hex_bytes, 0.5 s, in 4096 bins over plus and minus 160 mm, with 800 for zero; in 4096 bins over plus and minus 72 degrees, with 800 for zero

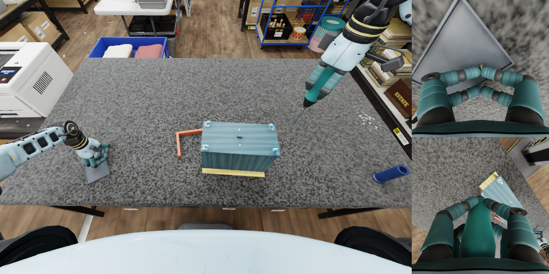R 289 298 331, -1 100 1, -71 0 -70, 6, tips 22 -10 128, 19 12 129, -19 5 127, -19 -8 128. L -472 699 314, 13 99 -4, 24 0 97, 0, tips 19 7 109, 19 -8 109, -19 -8 109, -19 7 109. Base. Head 0 58. Camera 1459, 0 85 53, 100 0 0

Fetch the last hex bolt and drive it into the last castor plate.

800800800800800800FFF800800800800800800800800800800800800800800800800800800FFF8007B27C780087E79980087979C800785799800800800800800
